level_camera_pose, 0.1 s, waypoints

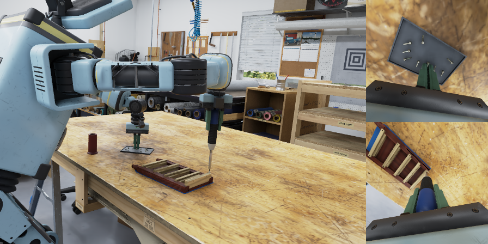R 127 226 1108, 0 100 0, 98 0 22, 32. L -207 432 1501, 0 100 1, -99 0 -15, 2. Base. Camera 447, 1 19 98, 100 -6 0
R532556527500600500598500522032 L448608625500600501401500485002 B500500500

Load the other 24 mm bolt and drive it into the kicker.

R532557527500600500597500522000 L448608625500600501401500484003
